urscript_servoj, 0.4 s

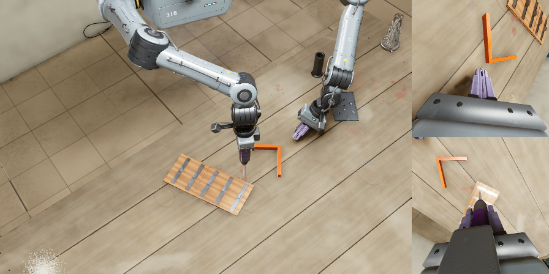R joints 102 -5 -122 70 -63 22 86, 533 28 248, -1 0 -100, 98 -17 0, 34. L joints 67 61 -112 93 -30 16 -94, 408 278 63, 3 -55 -83, -56 -70 44, 2. Torso joints 663. Base. Camera 1356 -250 1563, -57 11 -81, 28 96 -7
servoj([1.7762, -0.0838, -2.1267, 1.2170, -1.0918, 0.3885, 1.5095]) # right
rq_move(163) # right
servoj([1.1666, 1.0694, -1.9506, 1.6161, -0.5323, 0.2762, -1.6481]) # left
rq_move(250) # left
set_torso([0.663])
set_base([0.000, 0.000, 0.0000])

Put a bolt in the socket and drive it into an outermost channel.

servoj([1.7734, -0.0837, -2.1281, 1.2171, -1.0887, 0.3842, 1.5095]) # right
rq_move(255) # right
servoj([1.0962, 0.9150, -1.9252, 1.5455, -0.3045, 0.2668, -1.8400]) # left
rq_move(255) # left
set_torso([0.666])
set_base([0.000, 0.000, 0.0001])
